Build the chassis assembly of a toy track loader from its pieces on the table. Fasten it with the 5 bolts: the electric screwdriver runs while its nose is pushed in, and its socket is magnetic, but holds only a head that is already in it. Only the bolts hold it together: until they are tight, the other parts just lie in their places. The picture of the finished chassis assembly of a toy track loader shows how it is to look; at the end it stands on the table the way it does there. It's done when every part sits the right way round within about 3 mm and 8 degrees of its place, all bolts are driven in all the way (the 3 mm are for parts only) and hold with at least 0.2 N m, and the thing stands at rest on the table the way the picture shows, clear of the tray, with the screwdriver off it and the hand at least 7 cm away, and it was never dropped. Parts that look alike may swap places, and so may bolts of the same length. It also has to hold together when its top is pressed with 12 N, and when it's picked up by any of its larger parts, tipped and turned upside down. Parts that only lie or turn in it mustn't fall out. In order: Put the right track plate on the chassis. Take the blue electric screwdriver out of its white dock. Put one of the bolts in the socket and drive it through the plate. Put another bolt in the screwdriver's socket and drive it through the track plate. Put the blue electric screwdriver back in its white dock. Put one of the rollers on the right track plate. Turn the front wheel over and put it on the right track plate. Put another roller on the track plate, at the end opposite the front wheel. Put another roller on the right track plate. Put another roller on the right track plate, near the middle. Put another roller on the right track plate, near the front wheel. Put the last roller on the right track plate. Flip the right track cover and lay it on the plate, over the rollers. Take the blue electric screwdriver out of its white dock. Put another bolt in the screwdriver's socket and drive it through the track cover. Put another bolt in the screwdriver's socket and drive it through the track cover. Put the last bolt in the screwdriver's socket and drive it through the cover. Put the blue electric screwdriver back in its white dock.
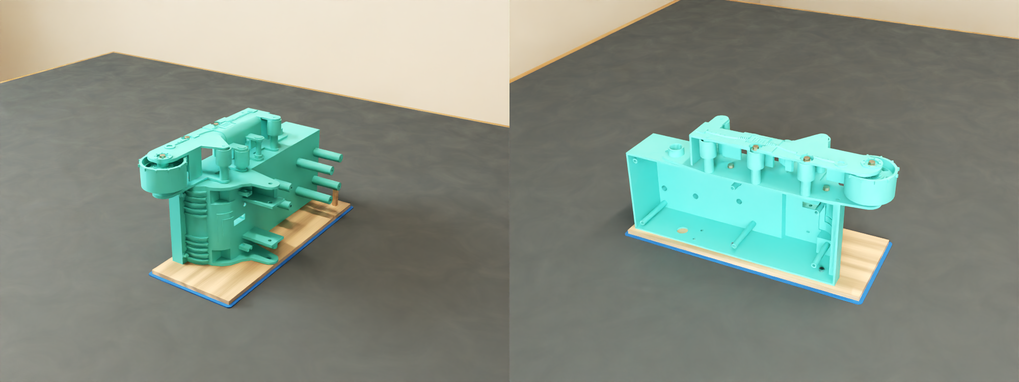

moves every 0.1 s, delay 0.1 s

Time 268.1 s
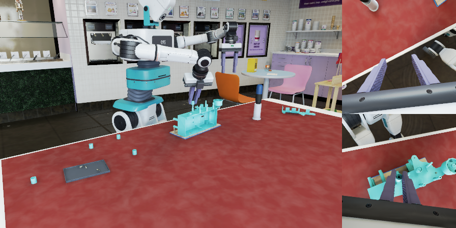C517 R527578548488583554598500522016e460513505 L590554637500600500403500475066e572501709

R500501497513500503500
R500502498510500502500
R500504499504500501500
R500506500
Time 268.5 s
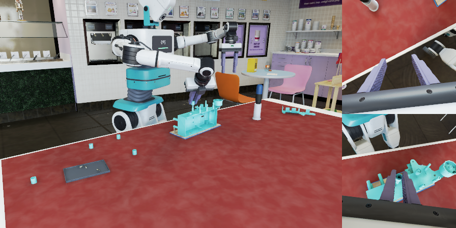C517 R527578548485571568598499522016e463518506 L590554637500600500403500475066e572501709

R500506500
R500505499500500500500
R500505499
R500505499
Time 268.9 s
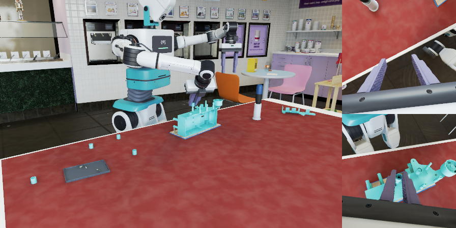C517 R527580548485571569598500522016e463519506 L590554637500600500403500475066e572501709

R500505499
R500504499
hold
hold
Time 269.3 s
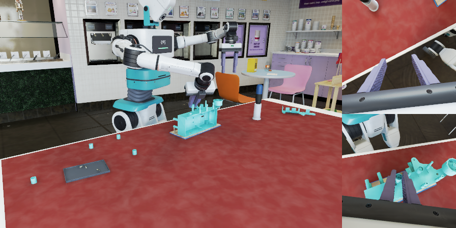C517 R527582548485571569598500522016e463520506 L590554637500600500403500475066e572501709

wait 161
R500500499500500500515
R500500499500500500509
hold
hold
